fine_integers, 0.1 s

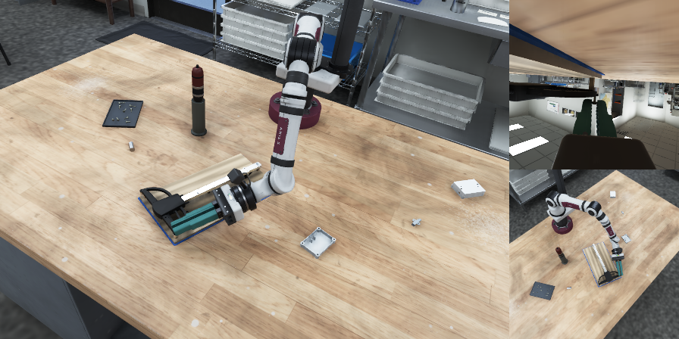R 622 12 805, 78 -57 -26, 59 81 1, 6. Camera 1030 378 1448, -68 -33 -66, -50 86 8
62169,1200,80533,5837,17607,-4343,606

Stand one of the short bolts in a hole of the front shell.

62168,1200,80261,5837,17607,-4343,348
